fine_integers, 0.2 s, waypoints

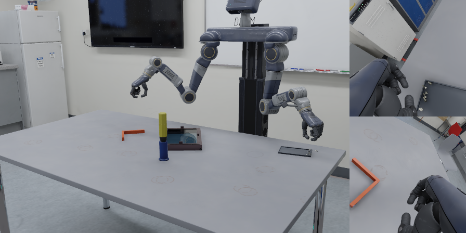R 422 -489 188, 0 0 -100, 82 -57 -1, 8, tips 17 30 107, 18 63 108, 7 43 74, -10 40 66, -21 39 60. L 316 484 65, 1 4 -100, -53 -85 -3, 6, tips 18 -32 106, 18 -62 108, 6 -43 74, -10 -40 66, -22 -39 59. Base. Camera 1988 941 602, -78 -58 -24, -59 80 -2
42243,-48930,18784,-27828,-14476,35,830,1719,3005,10653,1783,6334,10809,672,4336,7385,-1019,4007,6598,-2128,3888,5971,31623,48437,6471,-29858,8493,64,577,1757,-3219,10642,1826,-6248,10751,577,-4343,7412,-1014,-4044,6593,-2156,-3947,5896,0,0,0

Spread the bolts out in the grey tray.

42249,-48888,18799,-27828,-14477,49,827,1706,2988,10660,1781,6333,10804,669,4337,7396,-1024,4015,6597,-2109,3884,5970,30988,48070,5154,-30653,4239,58,587,1762,-3200,10645,1819,-6255,10746,618,-4343,7381,-1013,-4045,6585,-2141,-3948,5838,25,-24,-1
